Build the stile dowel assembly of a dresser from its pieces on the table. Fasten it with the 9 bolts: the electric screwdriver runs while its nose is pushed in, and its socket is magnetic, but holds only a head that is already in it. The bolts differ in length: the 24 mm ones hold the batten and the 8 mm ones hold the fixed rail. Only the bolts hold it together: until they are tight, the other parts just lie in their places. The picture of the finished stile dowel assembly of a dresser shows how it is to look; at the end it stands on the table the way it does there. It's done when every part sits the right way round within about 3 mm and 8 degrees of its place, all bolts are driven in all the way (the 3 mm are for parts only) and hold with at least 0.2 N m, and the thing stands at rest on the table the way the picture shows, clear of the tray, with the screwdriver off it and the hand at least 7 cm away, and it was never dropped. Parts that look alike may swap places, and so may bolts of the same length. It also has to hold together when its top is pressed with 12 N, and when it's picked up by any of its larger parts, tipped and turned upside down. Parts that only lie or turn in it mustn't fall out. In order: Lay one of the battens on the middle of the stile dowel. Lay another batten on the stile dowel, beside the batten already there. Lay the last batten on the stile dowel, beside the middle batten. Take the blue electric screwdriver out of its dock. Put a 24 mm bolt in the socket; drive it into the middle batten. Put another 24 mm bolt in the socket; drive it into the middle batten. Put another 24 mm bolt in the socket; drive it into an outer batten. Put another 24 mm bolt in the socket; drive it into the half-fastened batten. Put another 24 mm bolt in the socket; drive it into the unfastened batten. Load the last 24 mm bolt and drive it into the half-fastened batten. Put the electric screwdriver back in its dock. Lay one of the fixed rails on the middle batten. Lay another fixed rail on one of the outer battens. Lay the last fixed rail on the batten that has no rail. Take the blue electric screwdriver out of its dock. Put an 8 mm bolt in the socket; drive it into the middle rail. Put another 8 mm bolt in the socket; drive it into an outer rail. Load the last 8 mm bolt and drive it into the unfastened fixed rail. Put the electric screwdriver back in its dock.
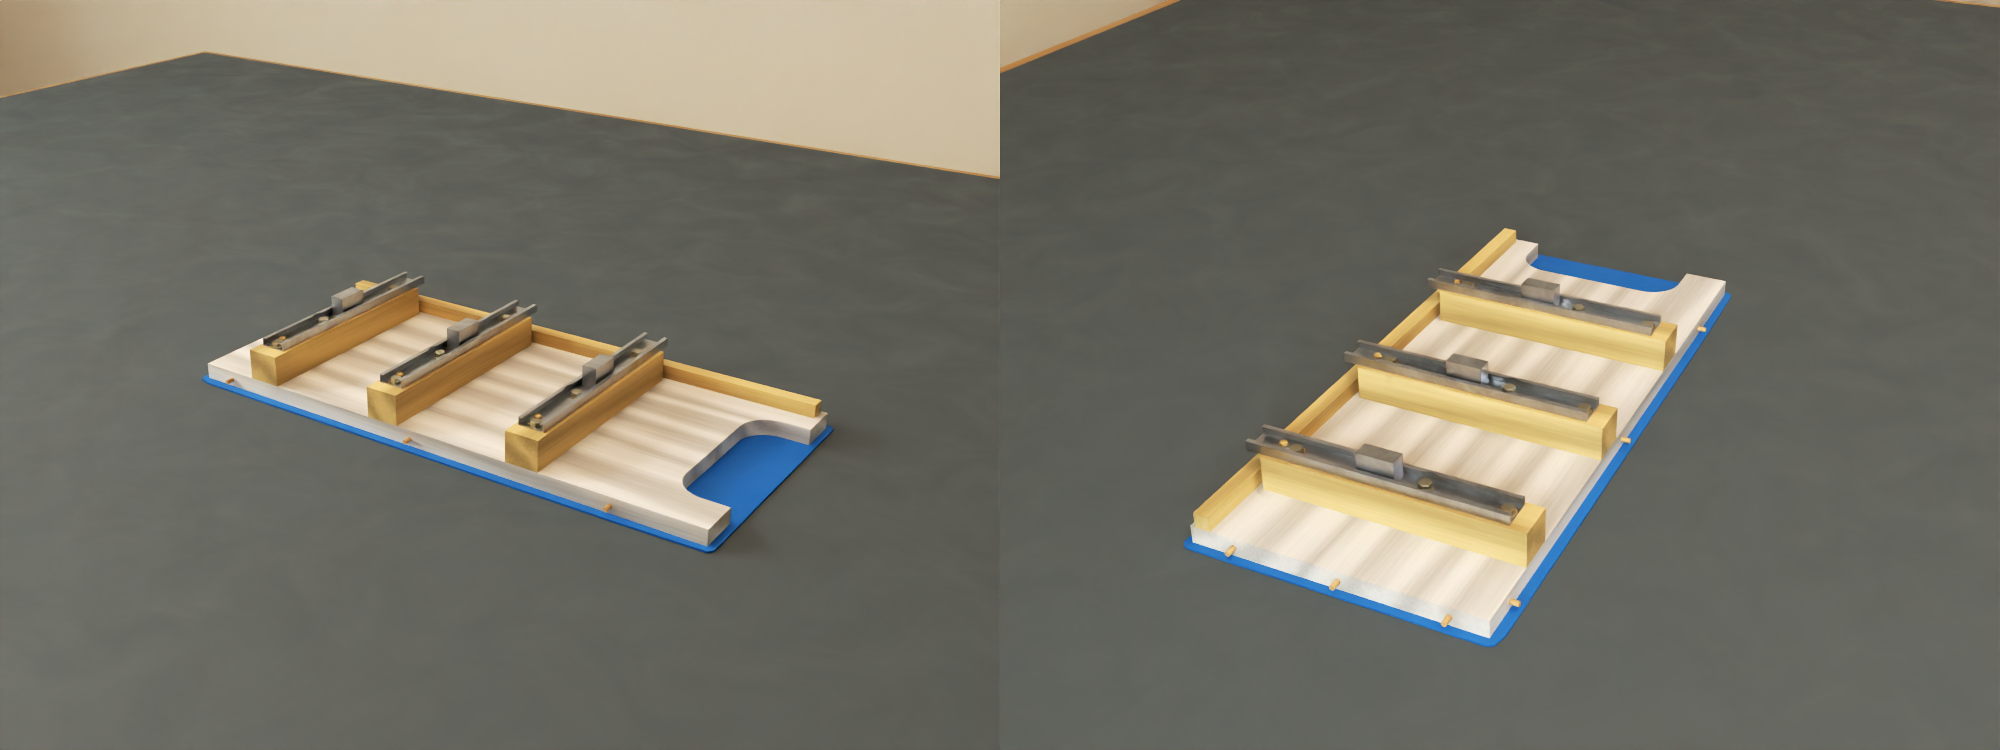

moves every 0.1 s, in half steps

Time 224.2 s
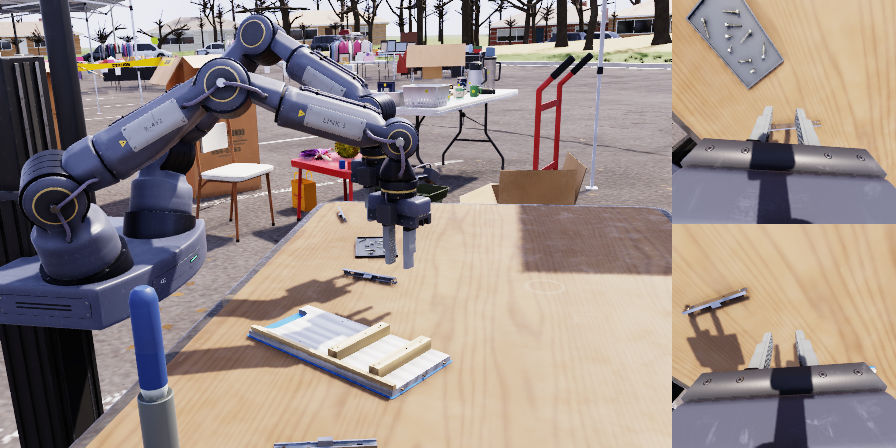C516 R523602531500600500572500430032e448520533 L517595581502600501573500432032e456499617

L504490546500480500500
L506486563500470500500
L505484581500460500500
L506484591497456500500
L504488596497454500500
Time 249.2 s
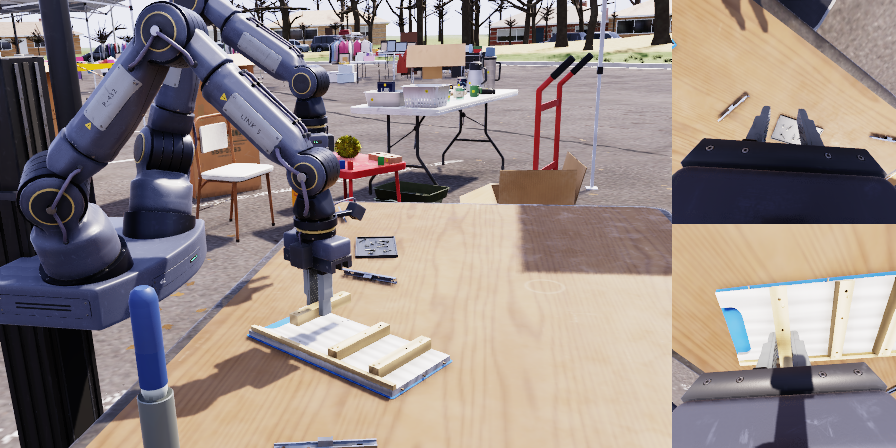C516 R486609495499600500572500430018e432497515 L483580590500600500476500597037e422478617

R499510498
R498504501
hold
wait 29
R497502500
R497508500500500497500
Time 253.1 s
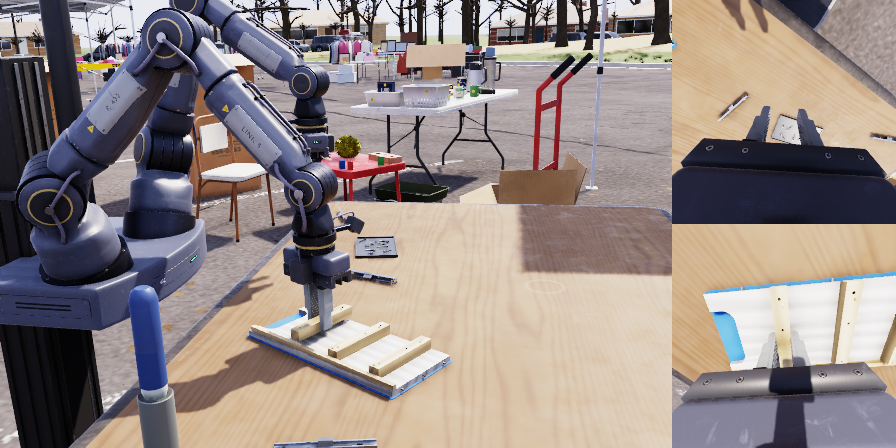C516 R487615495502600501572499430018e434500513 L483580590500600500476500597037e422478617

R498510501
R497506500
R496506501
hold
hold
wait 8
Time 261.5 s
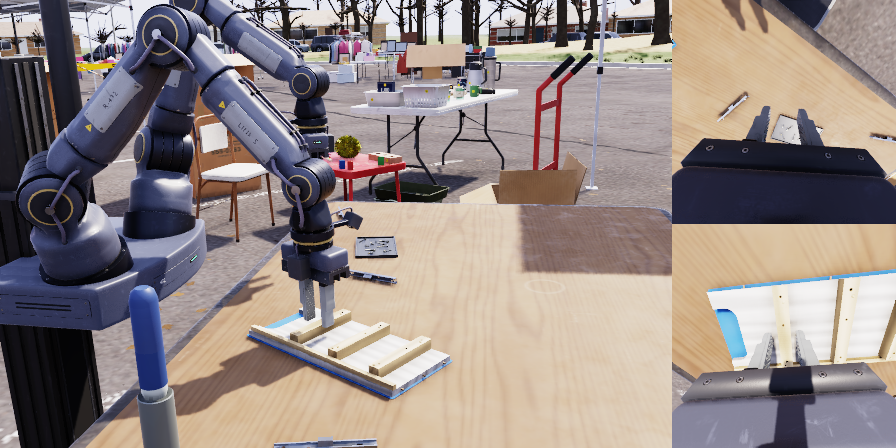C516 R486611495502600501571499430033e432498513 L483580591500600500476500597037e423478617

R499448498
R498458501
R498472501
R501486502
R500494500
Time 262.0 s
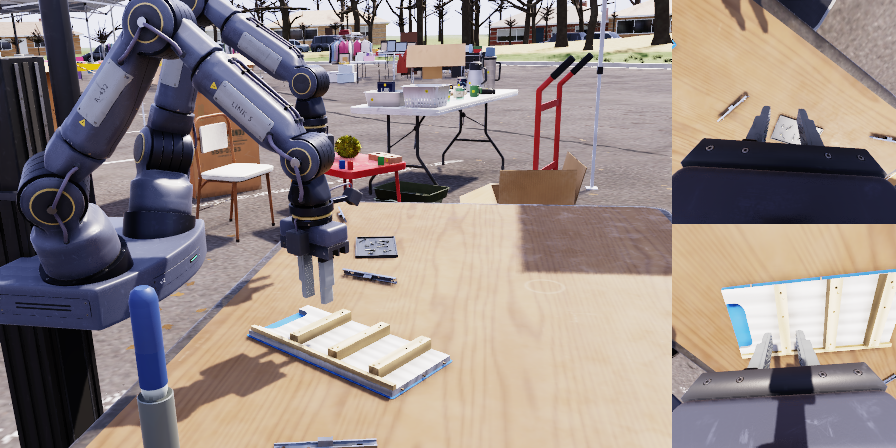C516 R486603495502600501571499430033e428494514 L483580591500600500476500597037e423478617

hold
hold
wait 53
R498494501 L497492500
R498482501e501484502 L497480500e502482499
R497464500e503466500 L498464501e503464497
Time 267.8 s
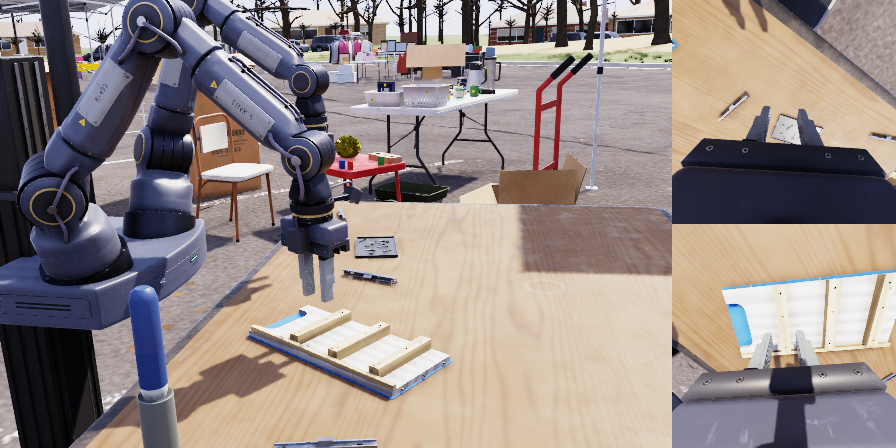C516 R486602495502600501571499430033e428493514 L483579591500600500476500597037e422477617

R497450500e504450499 L498450501e505448496
R497444500e504444499 L497444500e505442496
R498436501e506438501 L499438498e505436496
R498434501e506432501 L498434501e507430496
R498438501e510432499 L498438501e510428497
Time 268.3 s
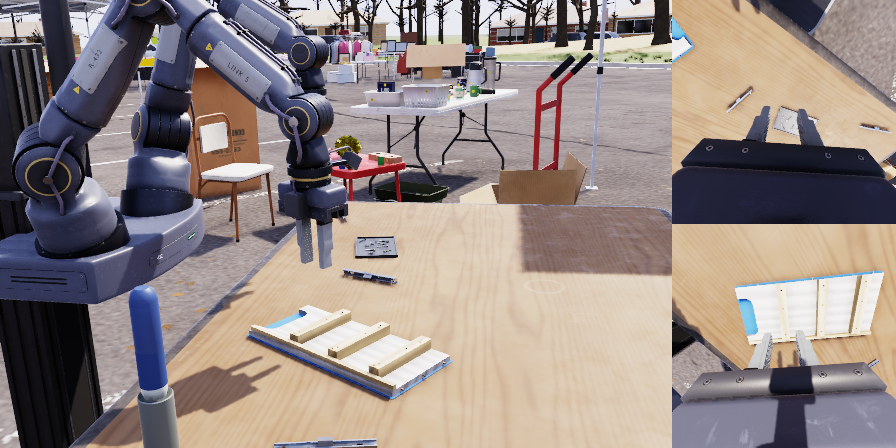C516 R486586495502600501571499430033e426479514 L483564591499600500476500597037e421464617

R498446501e514436498 L497448500e513430497
R500458500e514444498 L497458500e515436496
R497476500e517462499 L497476503e515452496
L498490501
hold
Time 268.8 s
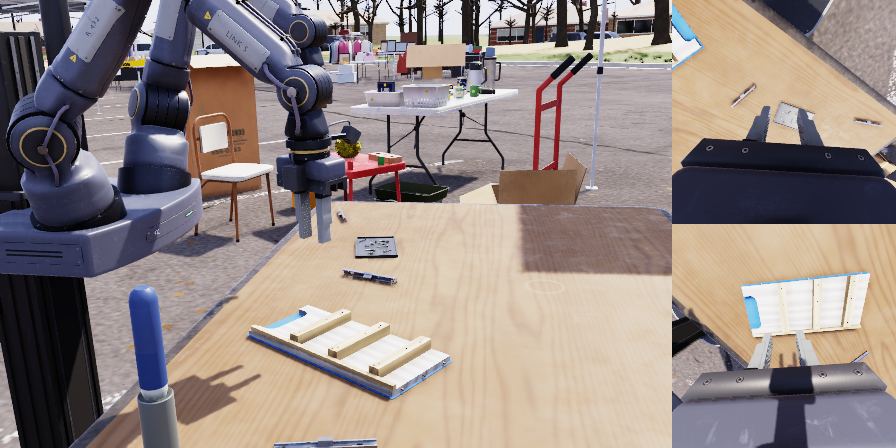C516 R486577495502600501571499430033e428469514 L483555591500600500476500597037e422453617

hold
L497496500
hold
hold
B500496500
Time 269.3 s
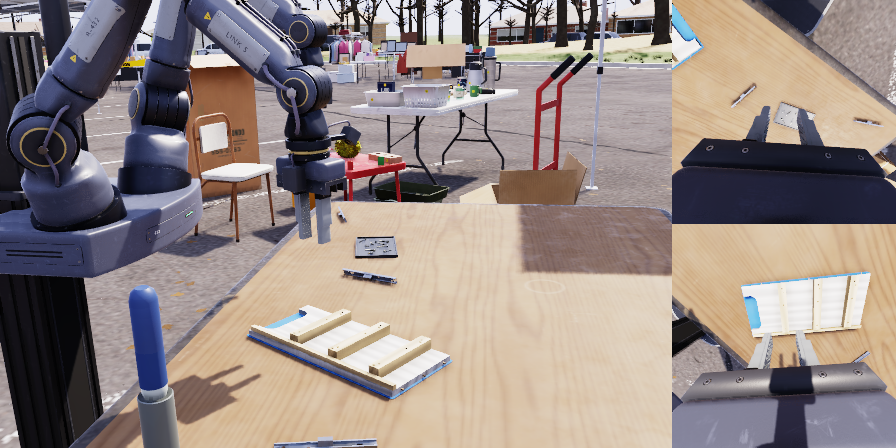C516 R486577495502600501571499430033e428469514 L483555591500600500476500597037e422454617

B500485500
B500470500
B500456500
B500445500
B500440501
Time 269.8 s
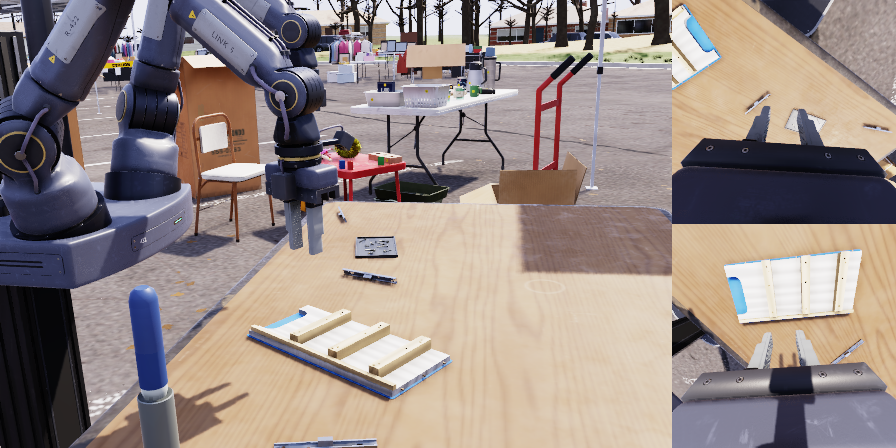C516 R482577478502600501571499430033e424469497 L479555574500600500476500597037e418454600

B500439501
B500440500
B500448500
B500460500
B500473500
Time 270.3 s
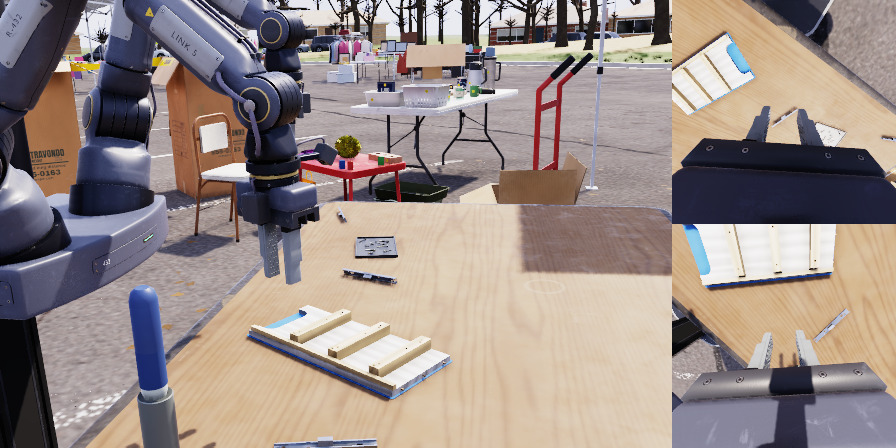C516 R476578450502600501571500430033e418469470 L473555546500600500476500597037e412454573

B501488500
B509497500
B521501500
B528500500
B523500500
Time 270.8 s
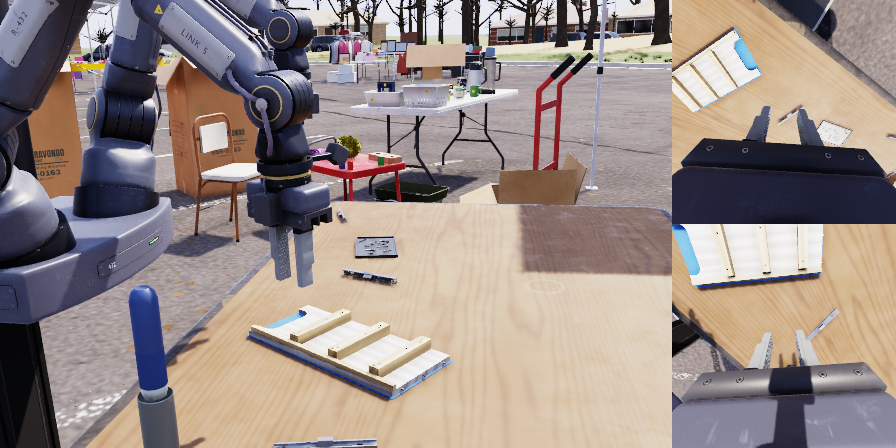C516 R483577447502600501572499430033e424469466 L479555543500600500476500597037e419454569

hold
hold
hold
hold
hold
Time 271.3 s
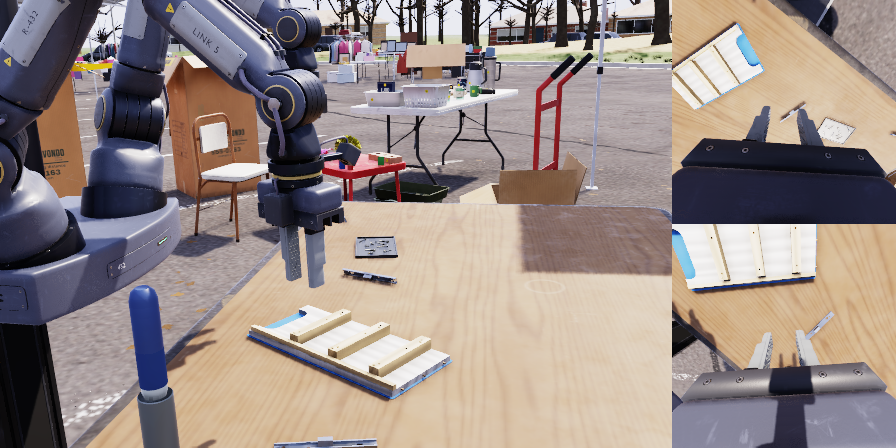C516 R485577446502600501571499430033e426469465 L481555542500600500476500597037e421453568

hold
hold
hold
hold
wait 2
R496494498500498500532
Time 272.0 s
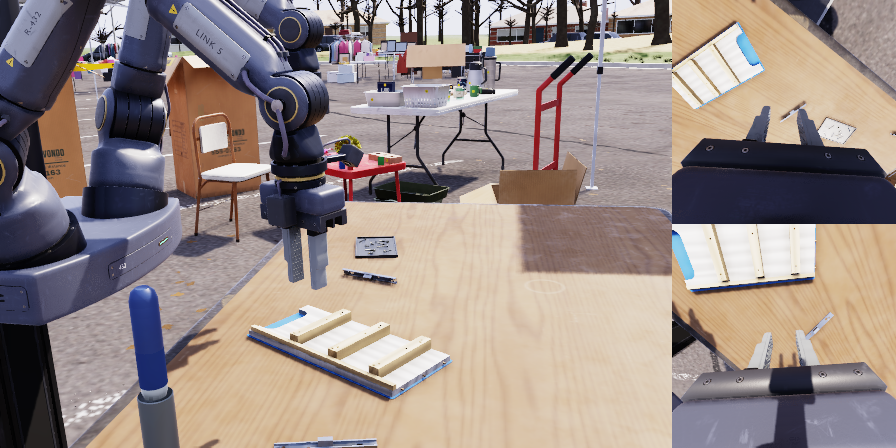C516 R485577446502600501571499430033e426469465 L481555542500600500476500597037e421454568

R491486495500494500500
R484472490500488500500
R476454481500480500500
R466436471500470500500
R459424464497464500500
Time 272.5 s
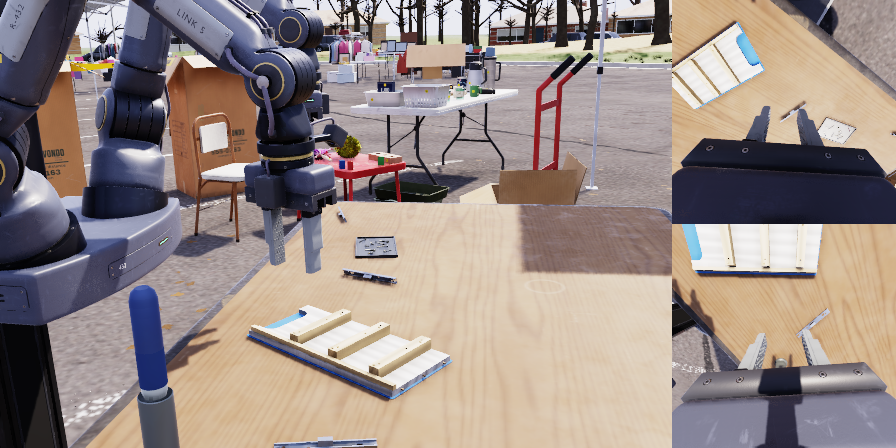C516 R481569442502600501581499441057e419464462 L481555542500600500476500597037e421454568

R454418458497458500500
R452422454498454501500
R446434451498448501500
R441444448498442501500
R436456442498438501500
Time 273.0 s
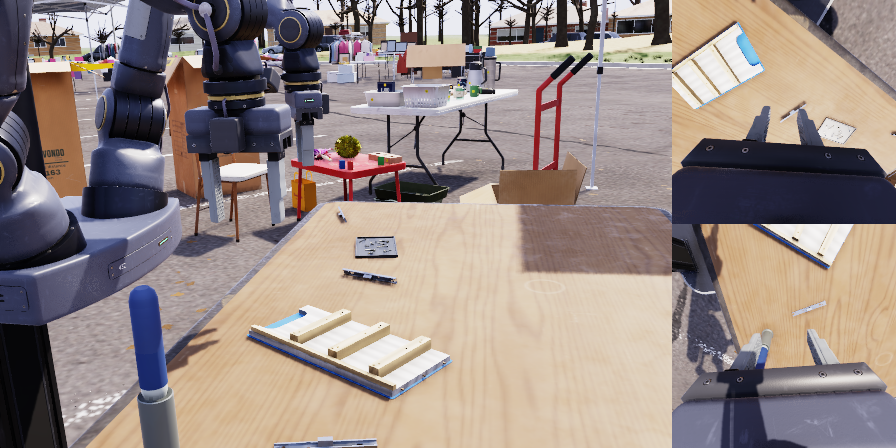C516 R469552432502600501597499476065e400456452 L481555542500600500476500597037e421454568

R433466436498434501500
R431478433498432501500
R433498436498434501500
R436518439498438501500
R442532447498444501500
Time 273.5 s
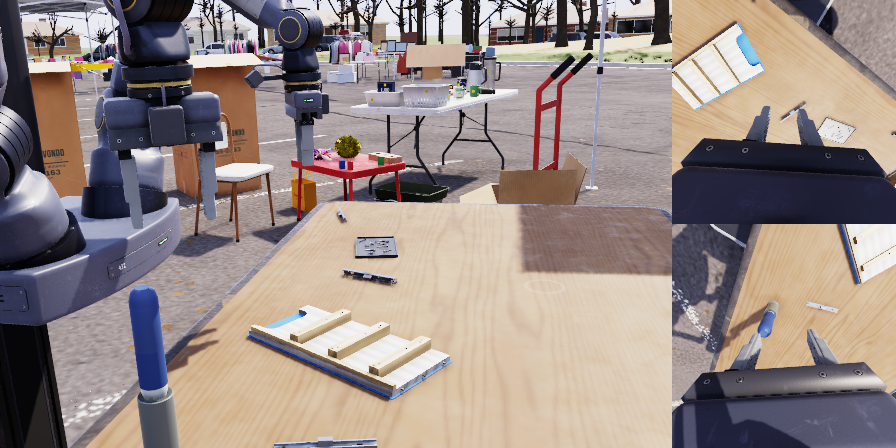C516 R451548413500600501592499538065e387455444 L481555542500600500476500597037e421454568

R454534460498454501500
R467524473498468501500
R480514483498482501500
hold
hold
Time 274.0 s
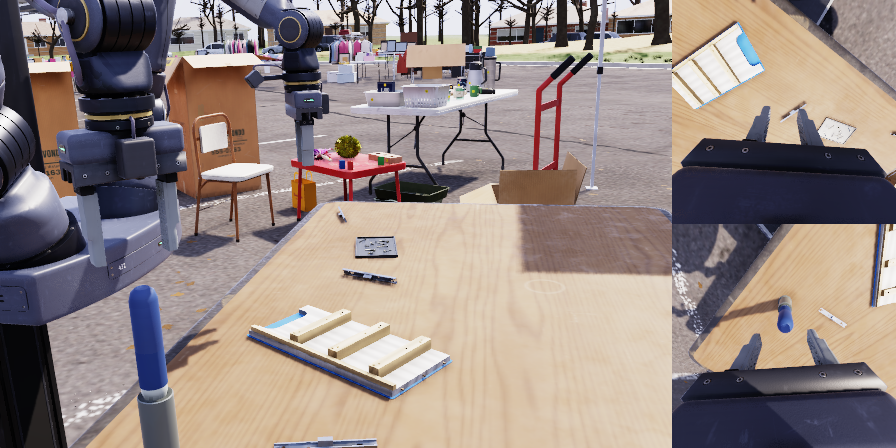C516 R443553407499600501580500560065e386456442 L481555542500600500476500597037e421454568

hold
R497498503
hold
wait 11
R498502501
R500510503
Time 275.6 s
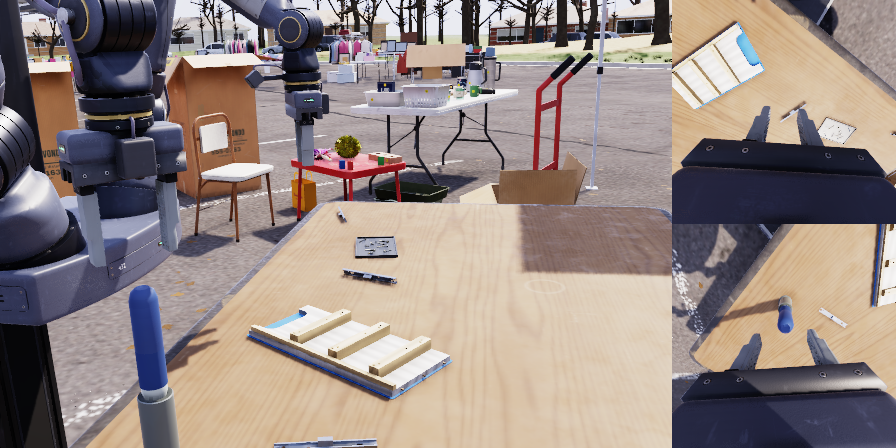C516 R443553407499600500580500560065e386456442 L481555542500600500476500597037e421454568

R501522504
R501540504
R501554504
R503562503
R501566502
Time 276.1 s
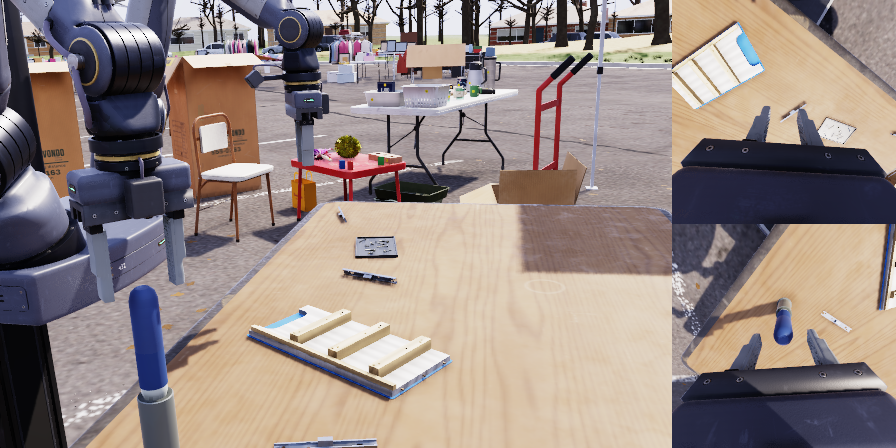C516 R444565407499600501580500560065e393458441 L481555542500600500476500597037e421454568

R498568501
R496570501
R497558500
R498546501
R498528504
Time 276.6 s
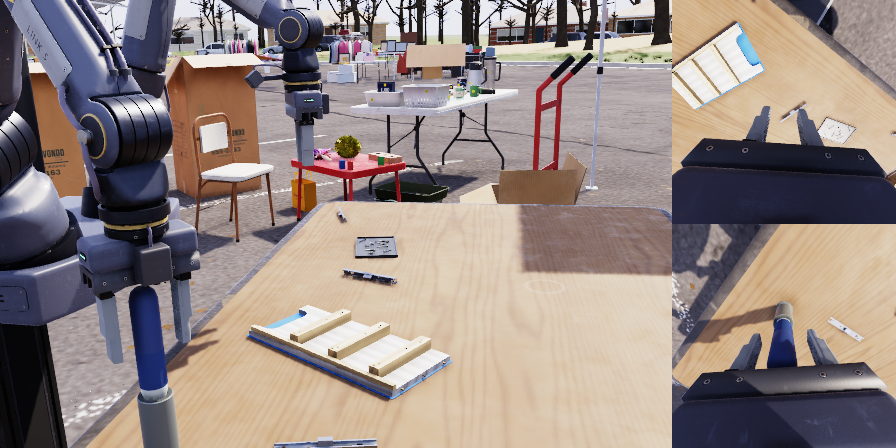C516 R444581407499600501580500560065e404463437 L481555542500600500476500597037e421454568

R497516503
R498506501
R498502501
hold
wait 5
R498502501500498500460
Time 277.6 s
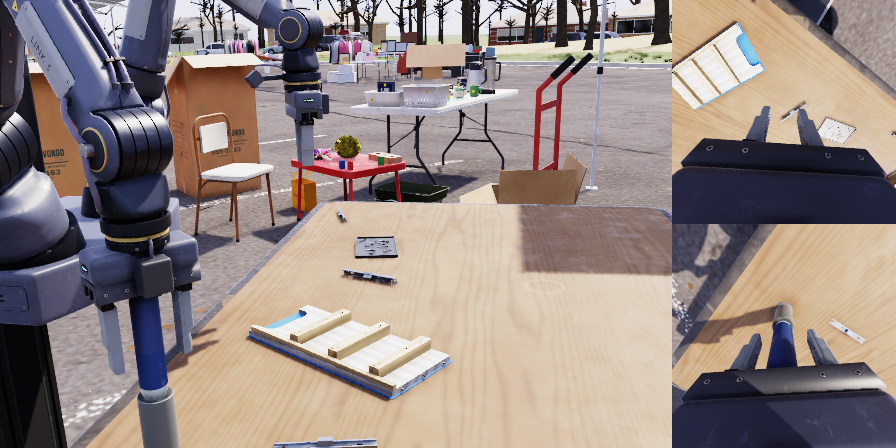C516 R444583407499600500580500560065e405464437 L481555542500600500476500597037e421454568

R498502501500498500460
R498502501500500500460
hold
hold
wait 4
R497502503500500500460
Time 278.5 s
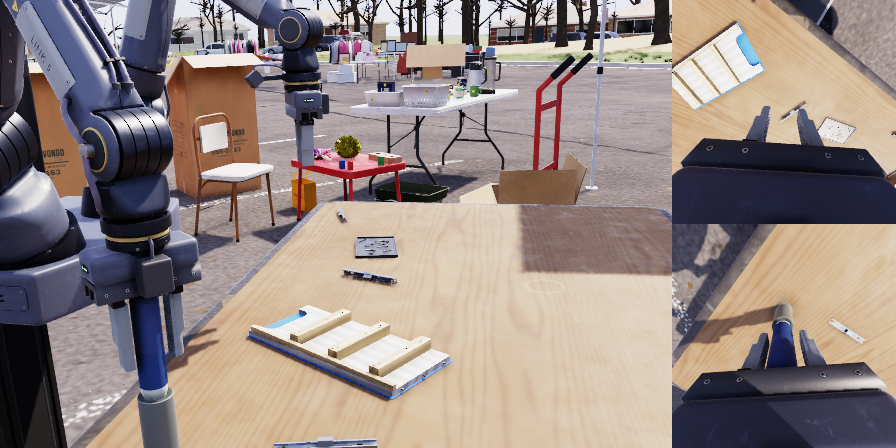C516 R444583407500600500580500560036e405464437 L481555542500600500476500597037e421454568

R497502503500500500464
hold
hold
hold
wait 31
R500500503 L501500504500502500491
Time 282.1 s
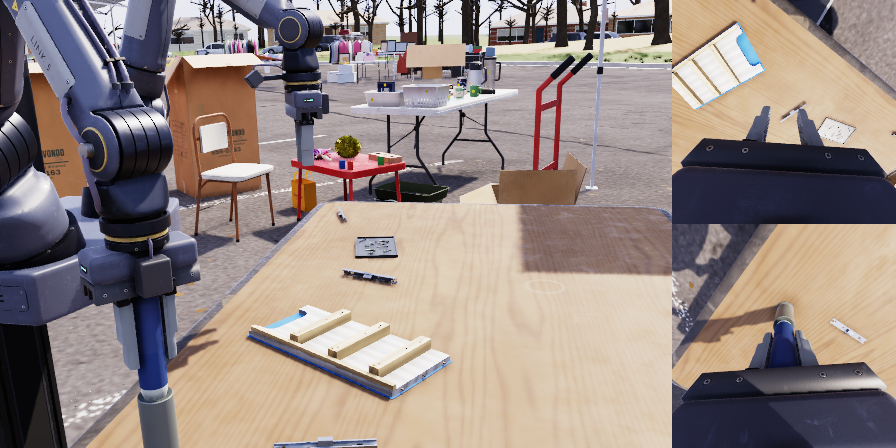C516 R444583407499600500580501560031e405464437 L481555542500600500476500597037e421454568

R498496504 L505504512500508500500
R498486504 L511510525500518500500
R499470506 L522518542500532500500
R501450504 L533524558500544500500
R500430503500500500500 L539530572500554500500
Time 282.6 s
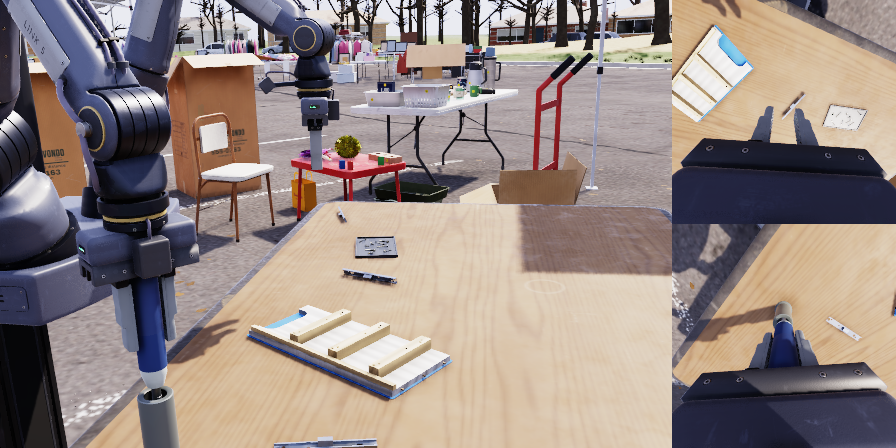C516 R444576408500600500580500560031e402461438 L487559551499600500502500600028e425455570

R498416501 L540532579500558500500
R498408501 L542532582499560498500
R499406498 L542532582499562498500
R499400498 L544536581500564500500
R501408507500498500500 L541536578500562500500
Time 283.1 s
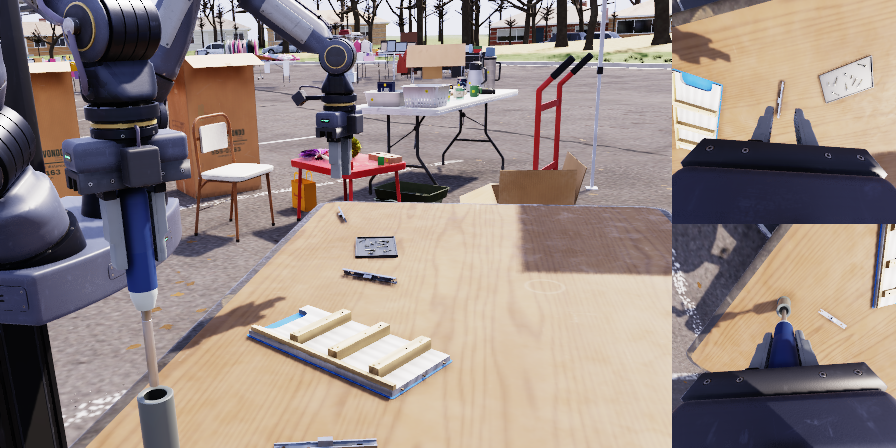C516 R444553407499600500580500560031e387456442 L499568572499600500554501584028e436461577

R505420522500496500500 L543536579502562499500
R510442544500492500500 L541532578500562497500
R515464565500488500500 L543532576499562498500
R522482586500484500500 L544534581500562500500
R524492597500482500500 L543534579500562500500
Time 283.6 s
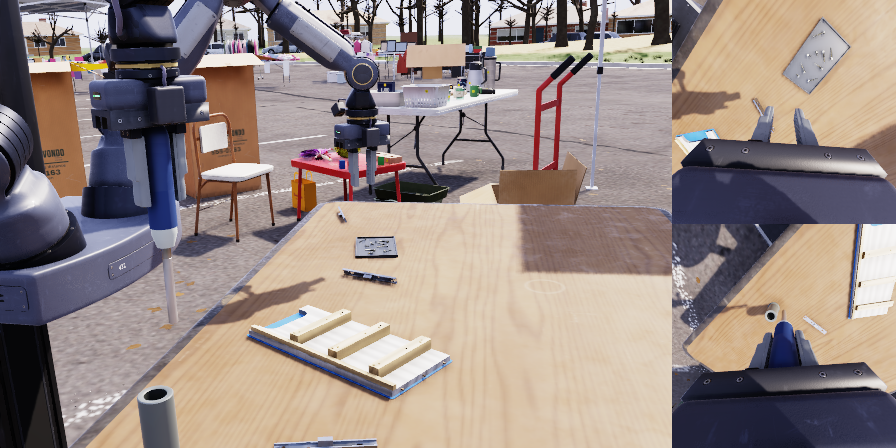C516 R448542422499600500573501568031e379454444 L510577592499600500590501544028e447470587

R523496603500482500500 L540532576502560499500
R525496604500482500500 L536528571500554497500
R527498605502482499500 L531524555499544498500
R532498601503480500500 L522516536500530500500
R532500601501480502500 L513508518502518499500
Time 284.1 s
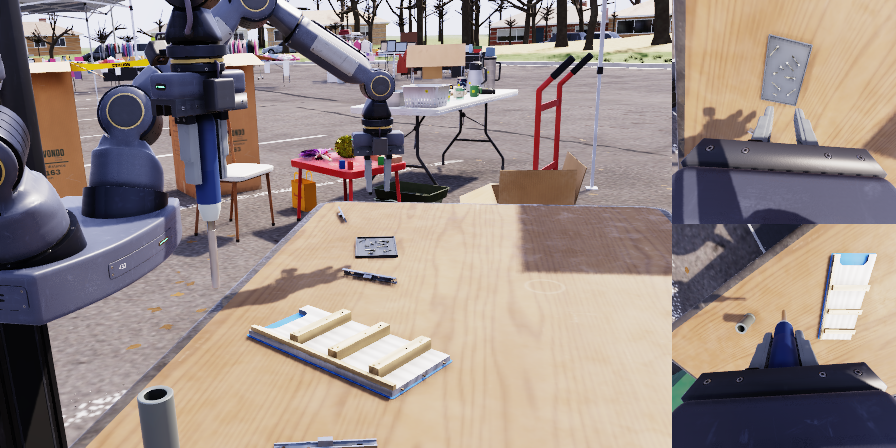C516 R456542449499600500561501579031e383453447 L519584606499600500600501506028e455480596

R532500598500482500500 L504500507502508499500
R531498599502482499500e541498536 L498498501
R531500599502480499500
R532502598500480500500
R531502597500482500500 L497498500
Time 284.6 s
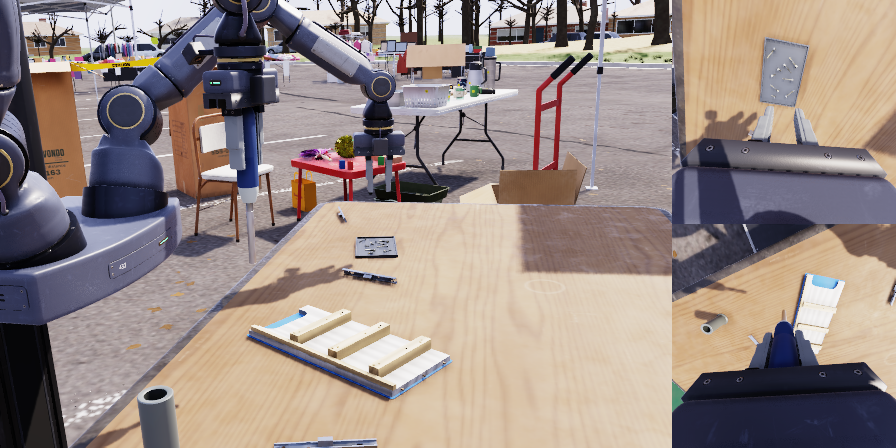C516 R465543474498600499547501588031e394453456 L519584606499600501600501504028e455481596

R531500599502482499500
R529500603502480499500
R528498602502482499500
R528496602500482500500
R527496598502482499500
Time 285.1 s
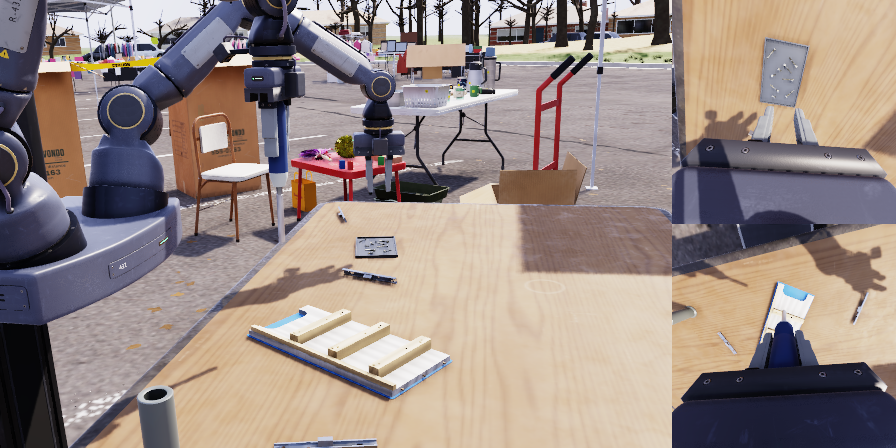C516 R473543501499600499531501595031e406456468 L519584606499600501600501504028e455481596

R526498588502482499500
R522498570502486499500
R514496548500490500500
R506496526
hold
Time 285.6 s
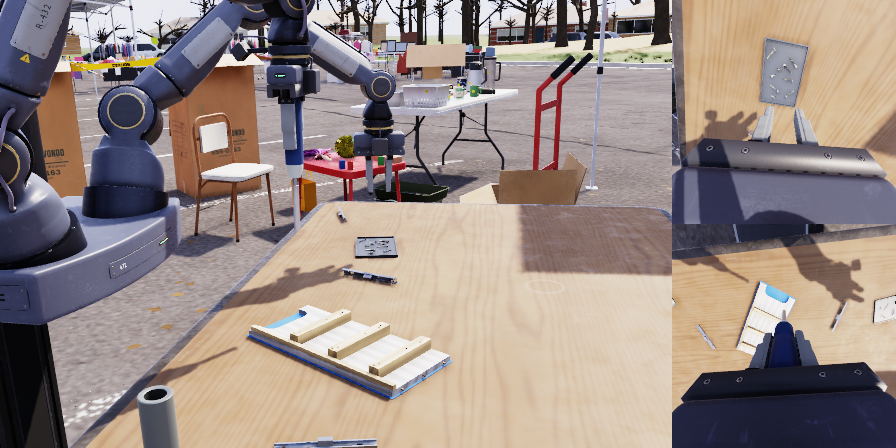C516 R478543515499600499523501597031e414460477 L519584607499600501600501504028e455481596

hold
hold
hold
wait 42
L499498498500498500481
L497498500500492500500
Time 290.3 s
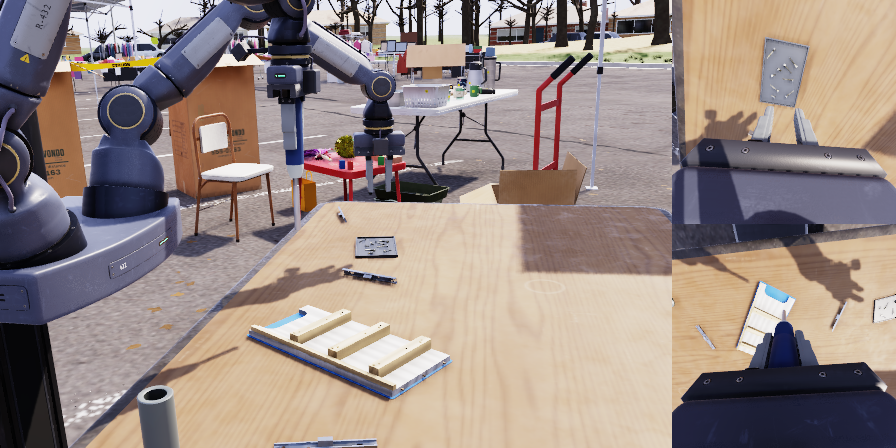C516 R478543515499600500523501597031e414460477 L519584606499600501600501505028e455481596

L496500498500482500500
L495502497500466500500
L493506495500450500500
L493508498500438500500
L493510498502430499500e509502477
